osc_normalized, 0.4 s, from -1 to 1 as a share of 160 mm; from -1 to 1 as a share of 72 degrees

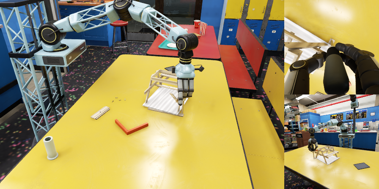R 893 -265 147, 0 -2 -100, 19 -98 2, 25, tips 0 -22 175, 30 18 177, 0 27 178, -30 95 176. Base. Camera 826 -1326 729, -12 86 -49, 99 14 -1

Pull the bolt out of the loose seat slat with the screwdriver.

[0.001, 0.000, 0.003, 0.000, 0.000, 0.000, 0.87, 0.000, 0.000, 0.000, 0.000, 0.000, 0.000, 0.000, 0.000, 0.000, 0.000, 0.000, 0.000, 0.000, 0.000, 0.000]
